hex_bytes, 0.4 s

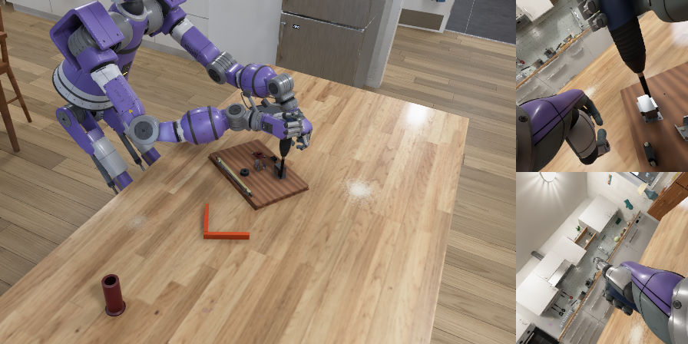R 204 715 1190, 96 -8 28, 28 -4 -96, 0, tips 66 95 80, 21 38 78, 5 36 76, -11 34 74. L 200 884 1283, 0 100 0, -77 0 64, 1, tips 17 -35 106, 19 -59 108, 7 -44 74, -10 -40 66. Base. Camera 1717, 5 62 79, 100 -8 0

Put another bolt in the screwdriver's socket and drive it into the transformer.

7F87E77FE800800800FFF800800800800800800800800800800800800800800800800800800FB8800800800800800800800800800800800800800800800
